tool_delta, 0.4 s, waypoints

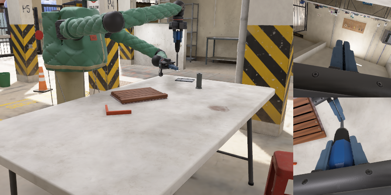R 204 116 1817, 0 100 0, 91 0 41, 31. L 199 301 1826, 58 14 -81, 81 0 58, 2. Base. Camera 470, 0 27 96, 100 0 0

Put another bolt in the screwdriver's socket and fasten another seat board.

R501500501500500478469 L500500500500500500498 B500500500
